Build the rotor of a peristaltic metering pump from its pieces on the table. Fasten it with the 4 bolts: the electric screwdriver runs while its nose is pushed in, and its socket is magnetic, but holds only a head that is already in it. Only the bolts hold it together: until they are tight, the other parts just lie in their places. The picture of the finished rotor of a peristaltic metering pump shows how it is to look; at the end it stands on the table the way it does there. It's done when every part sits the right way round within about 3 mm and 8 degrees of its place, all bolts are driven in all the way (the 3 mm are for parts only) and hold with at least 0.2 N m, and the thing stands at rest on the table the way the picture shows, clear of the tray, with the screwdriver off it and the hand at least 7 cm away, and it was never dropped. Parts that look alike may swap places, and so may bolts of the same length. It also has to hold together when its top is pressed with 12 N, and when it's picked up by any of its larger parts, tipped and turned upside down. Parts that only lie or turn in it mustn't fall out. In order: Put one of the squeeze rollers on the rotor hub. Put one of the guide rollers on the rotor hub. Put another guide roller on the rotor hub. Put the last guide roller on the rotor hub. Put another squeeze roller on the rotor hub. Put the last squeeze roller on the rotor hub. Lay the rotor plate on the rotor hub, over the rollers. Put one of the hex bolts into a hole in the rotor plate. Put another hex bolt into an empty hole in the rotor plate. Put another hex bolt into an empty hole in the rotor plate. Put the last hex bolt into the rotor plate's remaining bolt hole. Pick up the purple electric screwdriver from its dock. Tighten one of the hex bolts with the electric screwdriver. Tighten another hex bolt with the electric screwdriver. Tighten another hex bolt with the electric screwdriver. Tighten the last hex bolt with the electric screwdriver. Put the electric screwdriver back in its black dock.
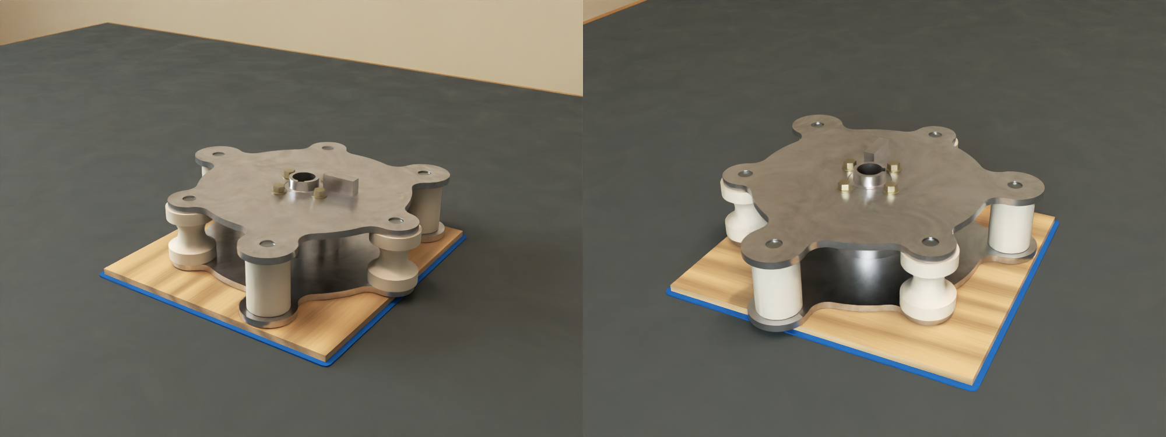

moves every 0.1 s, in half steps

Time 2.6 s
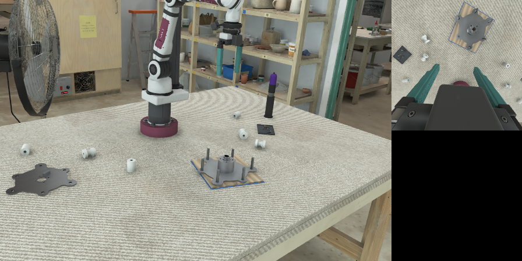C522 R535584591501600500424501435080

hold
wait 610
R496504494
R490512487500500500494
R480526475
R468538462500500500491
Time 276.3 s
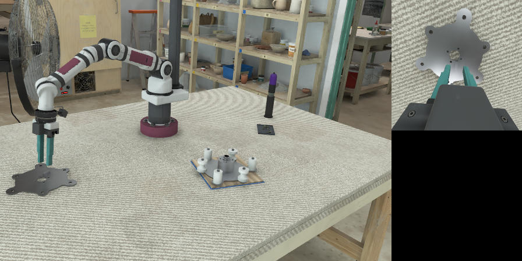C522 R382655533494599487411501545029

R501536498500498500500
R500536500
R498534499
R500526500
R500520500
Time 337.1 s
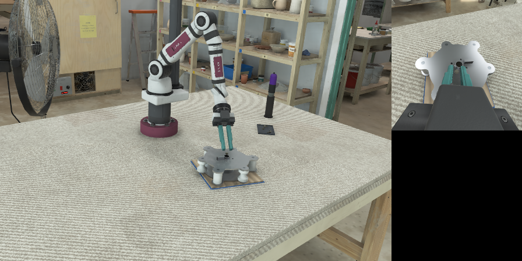C522 R538645560511561422401498484016

R507464509502518507503
R514476525508526507500
R523490541514528508500
R531500559521528506500
R538508575526524504500
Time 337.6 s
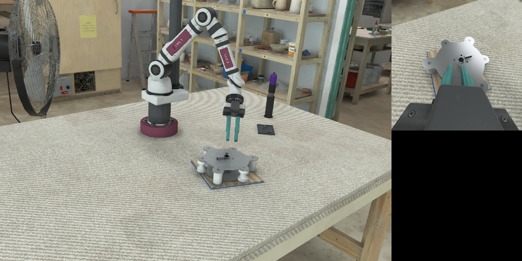C522 R542640567493567426400493503019

R547514589532518502500
R555516596535514498500
R560518600538508495505
R561518603539504494500
R560518605539502494500
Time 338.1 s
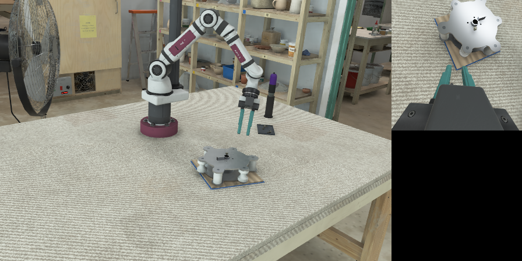C522 R555644592485585450401491513024

R558518604539500494497
R558518604537498493500
R556518605537496493500
R556518605537494493500
R555518607537492493500
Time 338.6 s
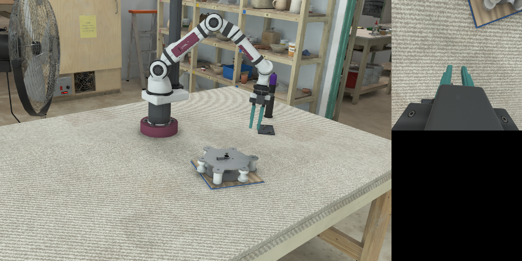C522 R572649623491598483401493508021

R552518608537492493500
R548518609539492494500
R548518609538492491505
R544518607538492491500
R538516596533494493500
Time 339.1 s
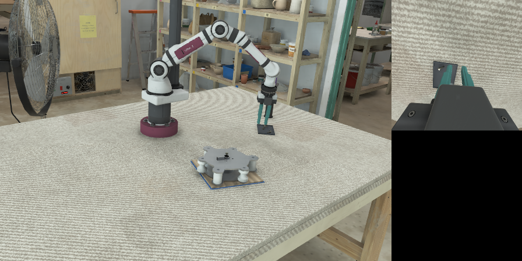C522 R586653653497599514400497498025

R532516583528494494500
R521514562521496495500
R513510539514498497500
R505504519
R502502507504500500503
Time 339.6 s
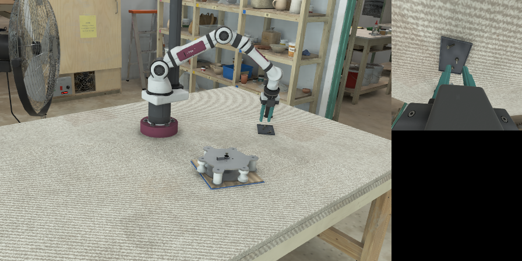C522 R591655667500596529400501495026

hold
hold
R499500497500500500495
hold
hold
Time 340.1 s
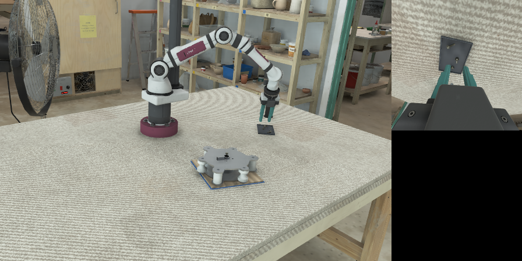C522 R591655667500595530400501495029

hold
hold
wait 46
R500504500500500500503
R499510502500498500500
R501518503500498500492
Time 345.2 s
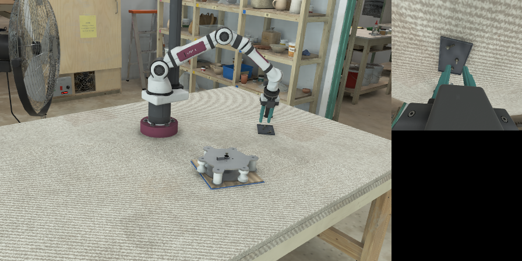C522 R591657668499595530400501494027

R500526504500496500500
R500530504500496500489
R500530504
R501526503
R500520500
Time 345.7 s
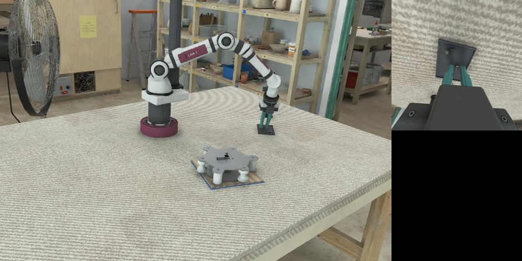C522 R591664668498595530400501492016

R500514500501498498500
R500510500
R502506501
hold
R500500500
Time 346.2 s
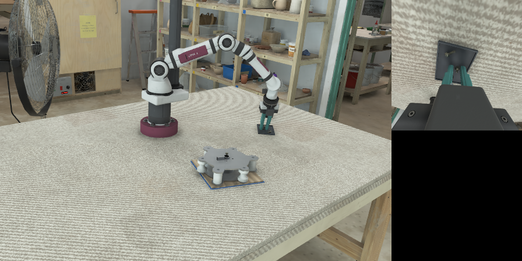C522 R591666669499595531400502491016

R500500500498500499491
hold
hold
hold
hold
hold
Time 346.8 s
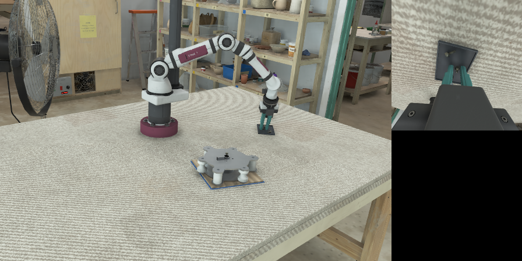C522 R591666669499595530400502491011

hold
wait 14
R500498500
R500492500
R500484496500502500500
R500474489497502501500
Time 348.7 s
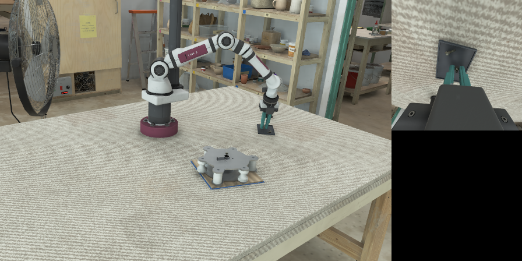C522 R591664668499595530400502492011

R503468475493506502500
R505468455487510501500
R503474432478514500500
R500480412472518500500
R498486400470520501500
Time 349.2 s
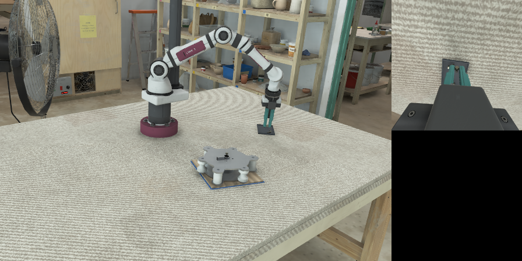C522 R592657651502599514400501504011

R493492396467520502500
R490492393464522503500
R485490394466522506500
R481490394466522506500
R476490396465522508500
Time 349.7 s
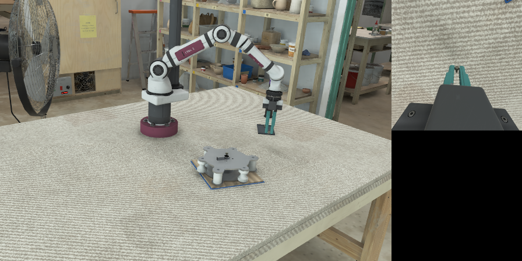C522 R588654623498599485403501523011

R471490397467522509500
R466490399468522511500
R463490402467522513500
R458486404467522513500
R453484407469522514500
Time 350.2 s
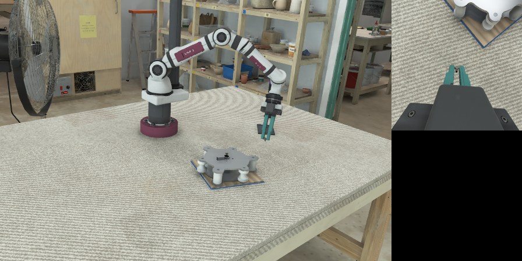C522 R578651597483590461409501542011

R448486407470524516500
R443486409469524518500
R440486412469522518500
R437484418471522521500
R436484422472522521500
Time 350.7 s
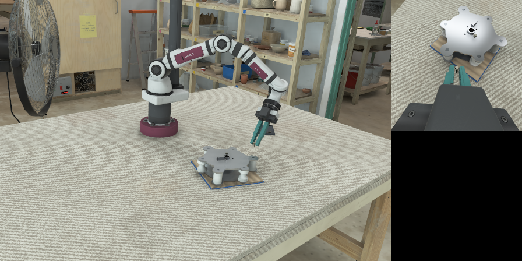C522 R564647576462576448419500558011

R433484425474522522500
R429486428476522523500
R433490435478520524500
R439496446479518520500
R451504460485514518500
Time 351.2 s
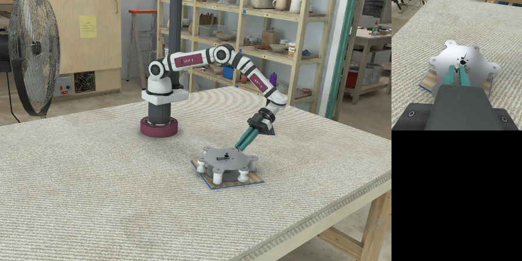C522 R545643557437554444433499574011

R467512474489508511500
R480516486493504506500
R491516495
R497510497
hold
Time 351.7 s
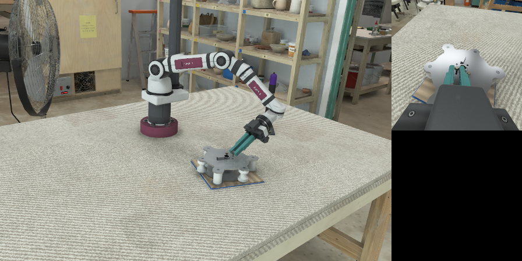C522 R541646554433549444435499576011

R500502500
hold
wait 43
R498506499
R499510497
R499510497
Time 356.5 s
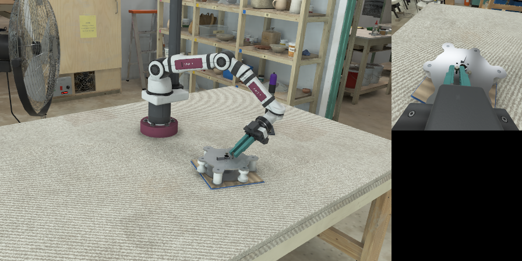C522 R541648554433549444435499576011

R500506500
R500504500
R503502499
hold
R502502501
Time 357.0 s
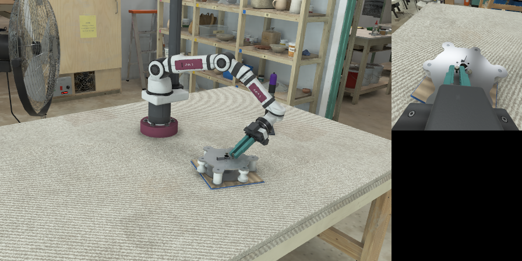C522 R541649554433549444435498576011

R500502500500500500500
hold
R498502499
hold
R500502500
hold
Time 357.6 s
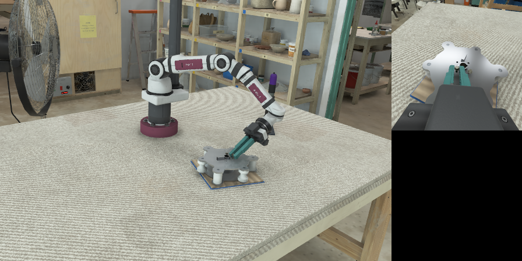C522 R541649554433549444435498576011

R500502500
hold
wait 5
R500500500500500500514
R500500500500500500505
hold
